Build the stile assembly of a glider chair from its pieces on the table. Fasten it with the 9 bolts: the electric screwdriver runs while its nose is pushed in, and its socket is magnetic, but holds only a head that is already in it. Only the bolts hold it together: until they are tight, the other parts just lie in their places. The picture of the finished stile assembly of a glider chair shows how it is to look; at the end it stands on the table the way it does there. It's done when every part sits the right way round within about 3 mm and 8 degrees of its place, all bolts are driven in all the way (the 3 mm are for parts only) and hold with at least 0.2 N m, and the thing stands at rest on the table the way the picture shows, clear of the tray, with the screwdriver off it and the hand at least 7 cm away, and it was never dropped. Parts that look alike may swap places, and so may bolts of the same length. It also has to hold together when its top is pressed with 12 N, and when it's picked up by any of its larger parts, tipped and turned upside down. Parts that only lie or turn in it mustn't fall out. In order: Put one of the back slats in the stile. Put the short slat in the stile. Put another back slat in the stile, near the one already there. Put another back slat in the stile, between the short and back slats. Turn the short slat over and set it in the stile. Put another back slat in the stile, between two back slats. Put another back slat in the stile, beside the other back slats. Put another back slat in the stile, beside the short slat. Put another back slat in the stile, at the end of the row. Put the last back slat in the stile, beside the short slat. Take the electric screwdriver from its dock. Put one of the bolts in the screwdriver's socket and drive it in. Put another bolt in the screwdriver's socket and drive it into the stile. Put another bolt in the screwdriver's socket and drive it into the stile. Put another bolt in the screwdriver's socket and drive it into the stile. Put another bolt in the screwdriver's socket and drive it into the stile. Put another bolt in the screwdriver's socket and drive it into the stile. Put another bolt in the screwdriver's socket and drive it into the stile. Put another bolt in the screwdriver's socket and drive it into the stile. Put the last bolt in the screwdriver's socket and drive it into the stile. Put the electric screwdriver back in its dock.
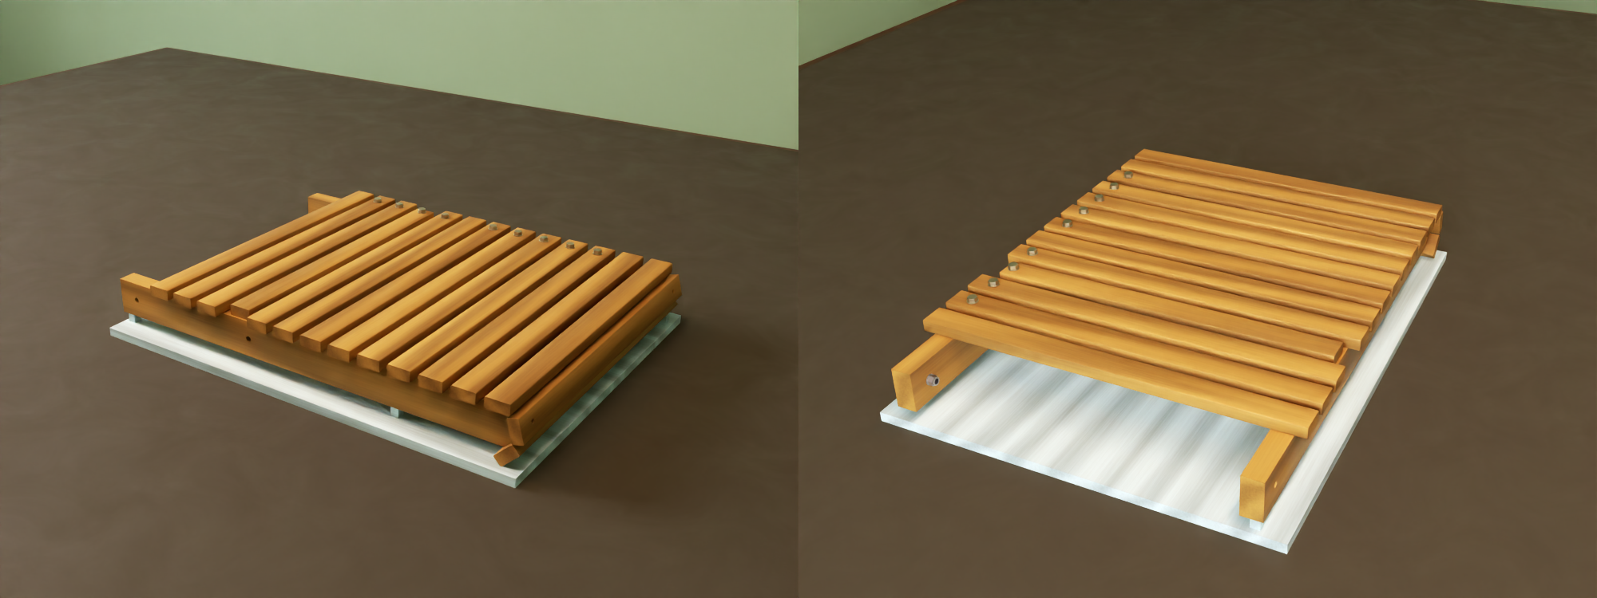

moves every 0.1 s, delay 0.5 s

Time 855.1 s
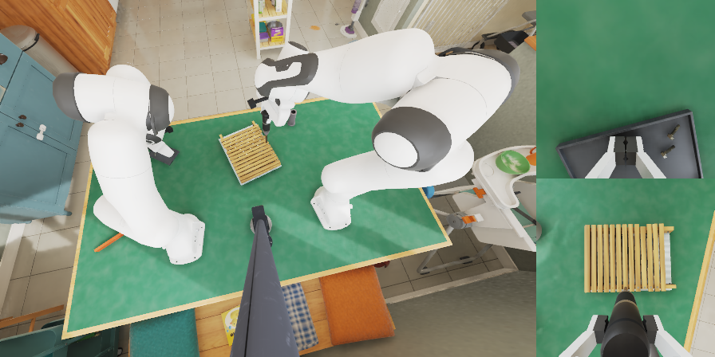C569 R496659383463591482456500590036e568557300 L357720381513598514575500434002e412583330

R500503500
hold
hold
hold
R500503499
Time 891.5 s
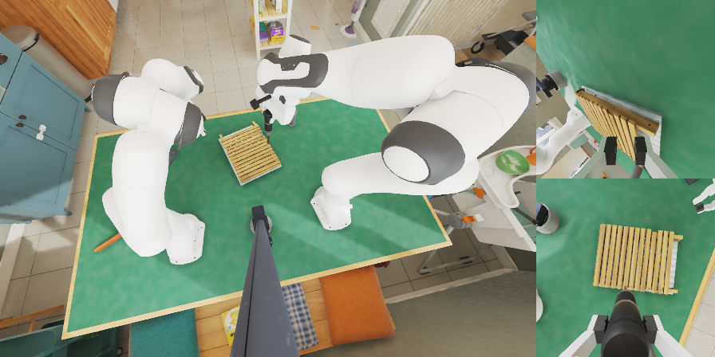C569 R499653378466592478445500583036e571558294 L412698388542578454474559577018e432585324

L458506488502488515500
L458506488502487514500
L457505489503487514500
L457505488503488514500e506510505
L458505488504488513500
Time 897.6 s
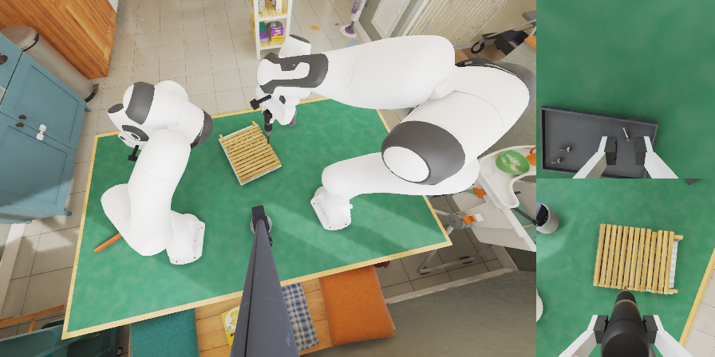C569 R499653378466592478445499583036e571558294 L342716369495598482403500525017e434601335

L499503500
L500503500
hold
hold
hold
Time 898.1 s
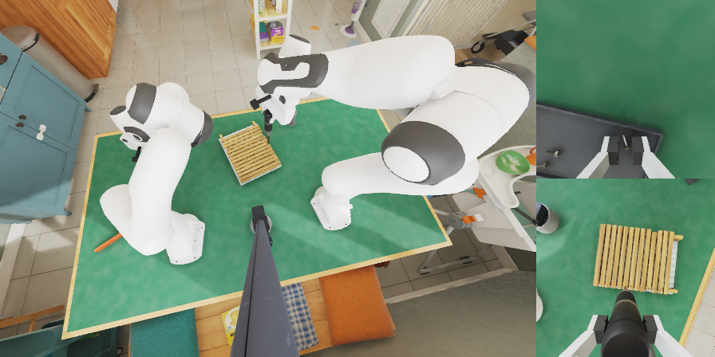C569 R499653378466592478445499583036e571558294 L342719369497598481402500518013e433603337

hold
hold
L500500500500500500497
L500500500500500500496
L500500500500500500509
L500500500500500500497
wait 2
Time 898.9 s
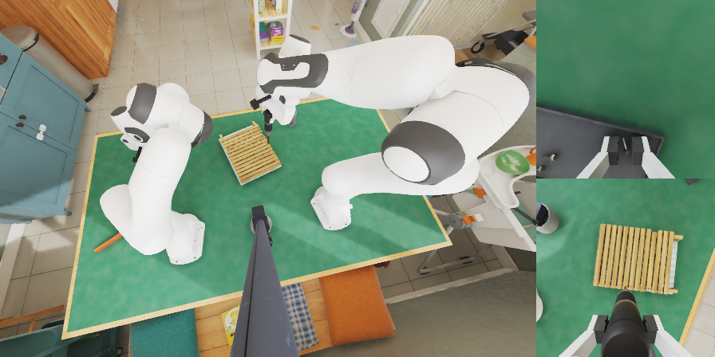C569 R498653378466592478445499583036e571558294 L342720369497598481402500518013e433604338

L500500500500500500497
hold
hold
hold
hold
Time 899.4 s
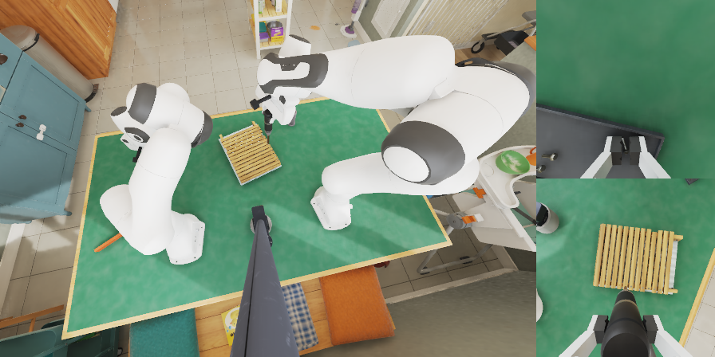C569 R498653378466592478445499583036e571558294 L342720369497598481402500518008e433604338

L500500500
hold
hold
hold
hold
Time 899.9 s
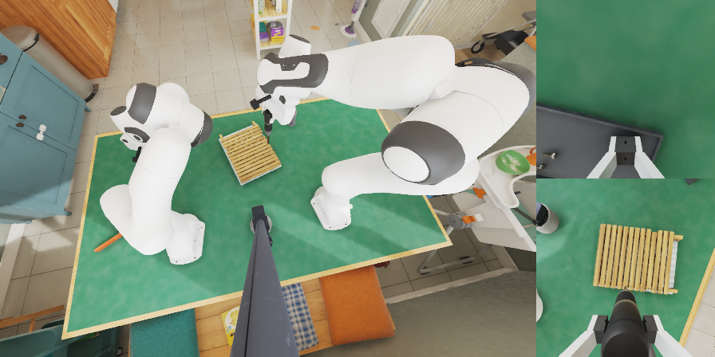C569 R498653378466592478445499583036e571558294 L341719369497598481402500517000e433603337

L500500500500500500512
hold
hold
hold
L500500500500500500506
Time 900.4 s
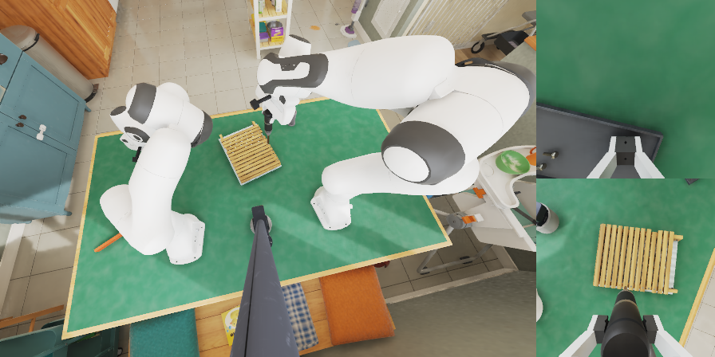C569 R498653378466592478445499583036e571558294 L342719369497598481402500518000e432603337

L500497500
L500494500
L500491500
L500490500
L500491500
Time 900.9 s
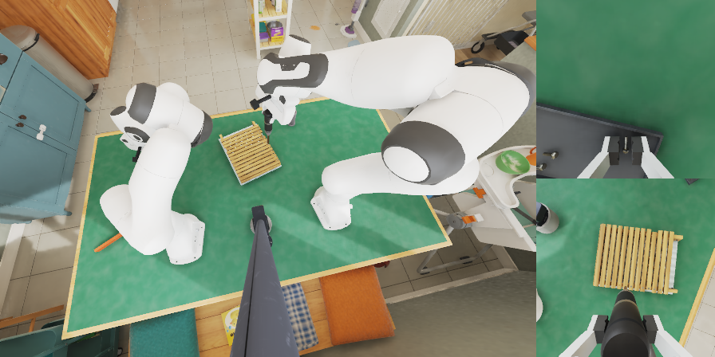C569 R498653378466592478445499583036e571558294 L342719369497598481402500518018e432603337

L500492500
hold
L500498500
L500500500
hold
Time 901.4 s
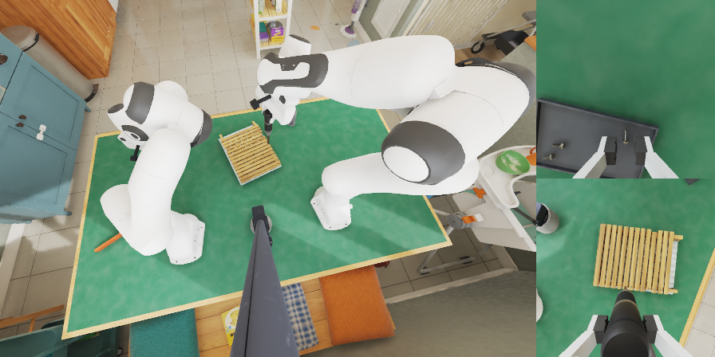C569 R498653378466592478445499583036e571558294 L342715369497598482402500518018e433601336

hold
hold
hold
hold
hold
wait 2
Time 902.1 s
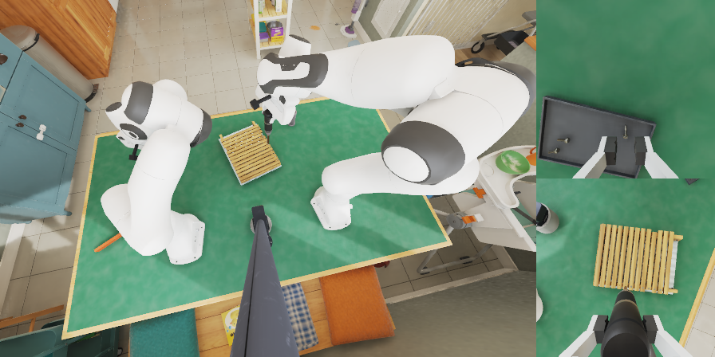C569 R498653378466592478445499583036e571558294 L341714369497598481402500518018e433600335

hold
hold
hold
hold
hold
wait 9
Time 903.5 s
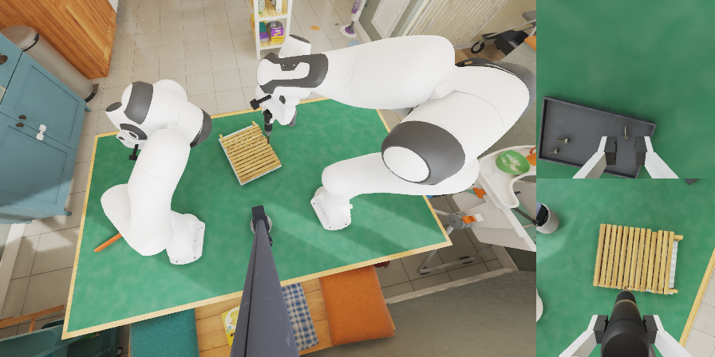C569 R498653378466592478445499583036e571558294 L341714369497598481402500518018e433600335

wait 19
L500501500500500500497
L500505500500502500509
L500509500500504500500
L500511500500504500497
L499510501500503500500
L499508501500502500500
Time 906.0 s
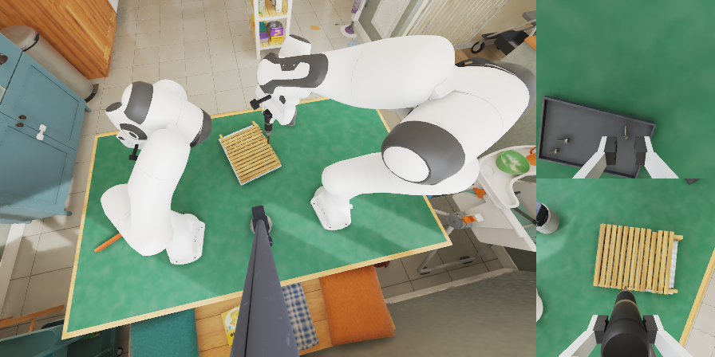C569 R498653378466592478445499583036e571558294 L341714369497598481402500518018e433600335

L500505500501501500497
L501503500
L500502500
hold
hold
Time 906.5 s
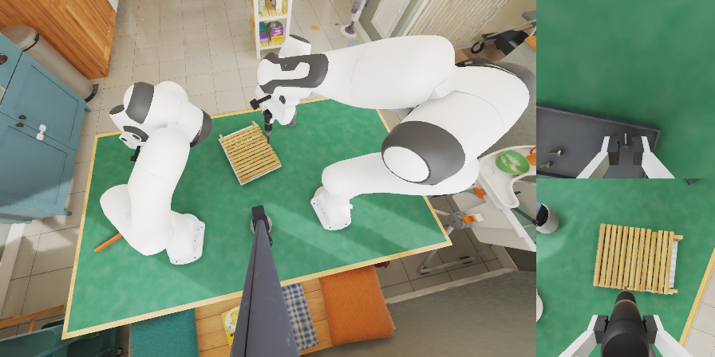C569 R498653378466592478445499583036e571558294 L341719370496598481403500523013e432603337

hold
hold
hold
L500500500500500500497
hold
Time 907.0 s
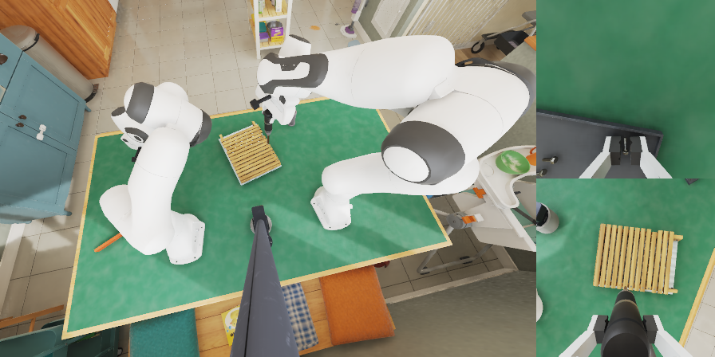C569 R499653378466592478445499583036e571558294 L341720370496598482403500524010e432603338

hold
L500500500500500500497
hold
hold
hold
hold
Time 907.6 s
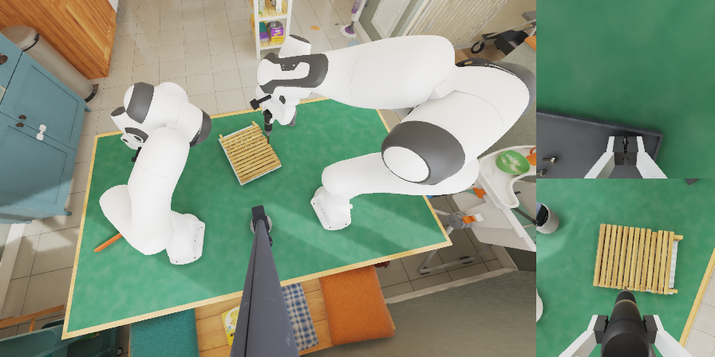C569 R498653378466592478445499583036e571558294 L341720370496598482403500524003e432603337

L500500500500500500509
hold
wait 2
L500500500500500500509
hold
hold
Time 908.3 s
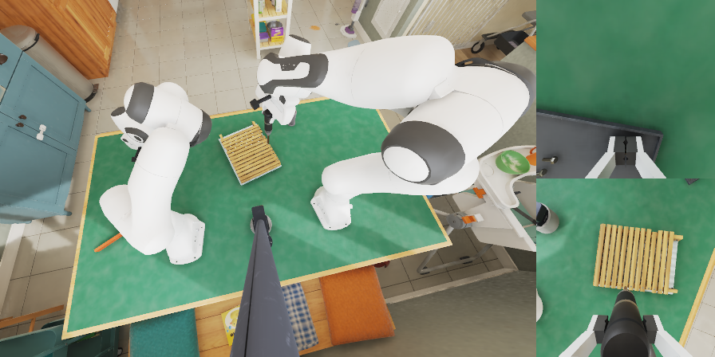C569 R498653378466592478445499583036e571558294 L341720370496598482403500524002e432603337

hold
hold
hold
hold
hold
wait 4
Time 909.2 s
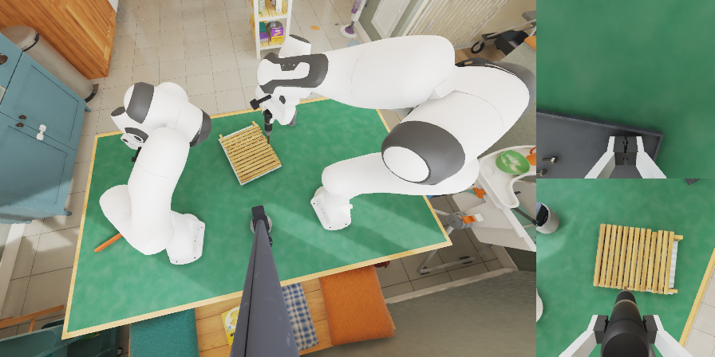C569 R498653378466592478445499583036e571558294 L341720370496598482403500524002e432603337

hold
hold
hold
hold
hold
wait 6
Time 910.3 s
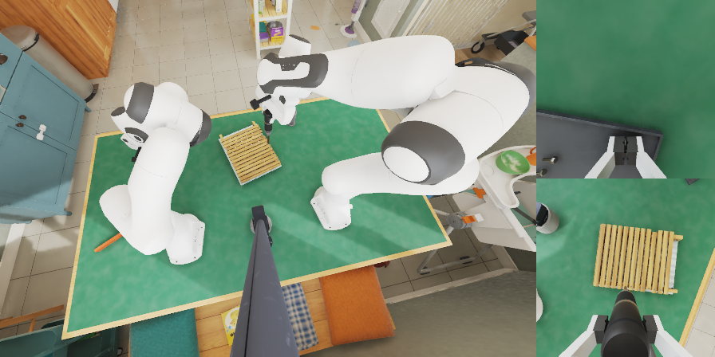C569 R498653378466592478445499583036e571558294 L341720370496598482403500524002e432603337

hold
R501502500
R501506500
R500507499
R500505500
R500503500
R500502500
R500501500
R500501500
R500502500
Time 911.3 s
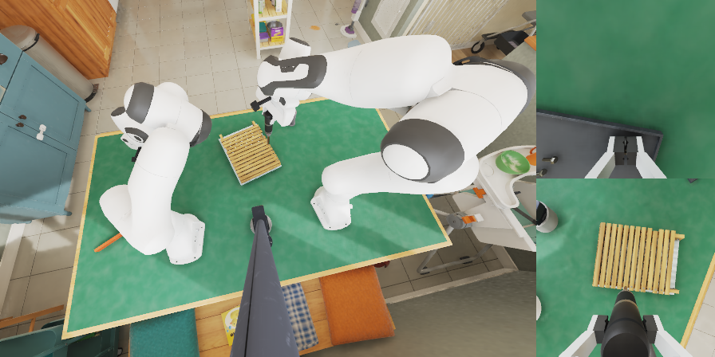C569 R499656377466592478445499583036e571558295 L341720370496598482403500524002e432603337

R500502501
hold
hold
hold
hold
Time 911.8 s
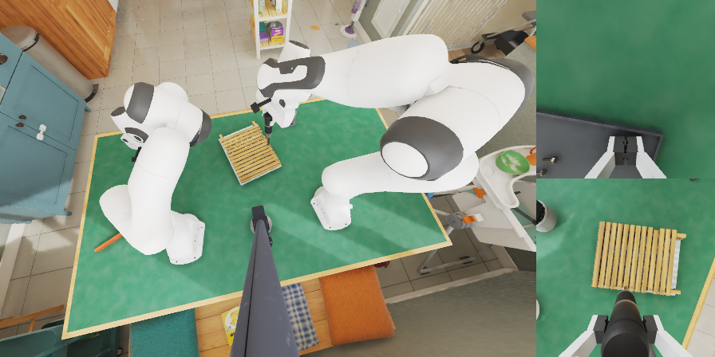C569 R499657377466592478445499583036e571557296 L341720370496598482403500524002e432603337

hold
hold
hold
hold
hold
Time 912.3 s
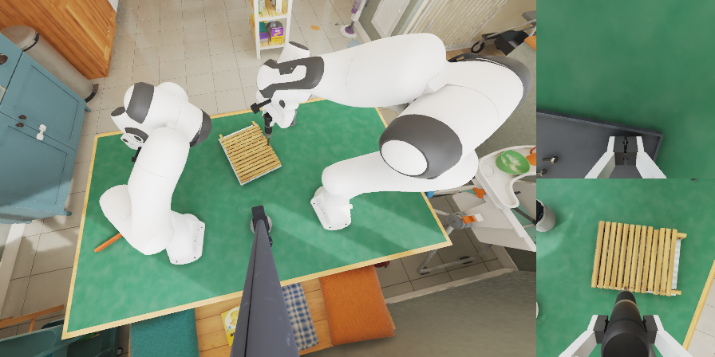C569 R499658378466592478445499583036e570557297 L341720370496598482403500524002e432603337

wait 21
R501500500
hold
R500501500
R500501500
hold
R500500500
hold
hold
R501499500
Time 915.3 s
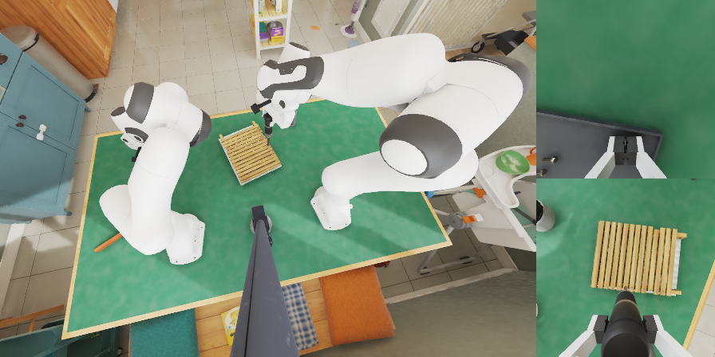C569 R499659378466592478445499583036e570557297 L341720370496598482403500524002e432603337

hold
hold
hold
R500499500
hold
hold
